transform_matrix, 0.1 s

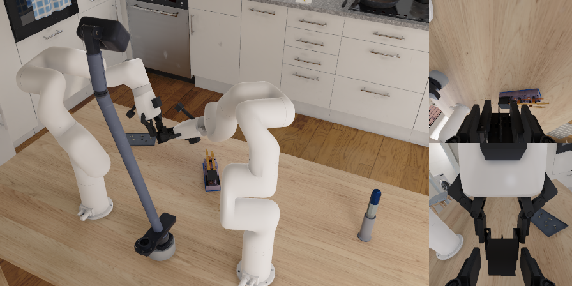R 371 182 199, -19 90 -40, 96 9 -25, 54. L 369 241 206, -18 -44 -88, 97 9 -24, 54. Camera -847 -647 1240, 71 37 -60, 46 -89 0
right matrix: 0.184 0.965 -0.188 0.371 0.430 0.093 0.898 0.182 0.884 -0.246 -0.398 0.199; gripper: 0.054
left matrix: -0.182 0.966 -0.183 0.369 0.896 0.086 -0.436 0.241 -0.406 -0.244 -0.881 0.206; gripper: 0.054

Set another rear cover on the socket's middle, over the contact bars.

right matrix: 0.184 0.965 -0.184 0.371 0.430 0.089 0.899 0.186 0.884 -0.245 -0.398 0.197
left matrix: -0.182 0.966 -0.183 0.369 0.895 0.086 -0.437 0.241 -0.406 -0.243 -0.881 0.206; gripper: 0.045
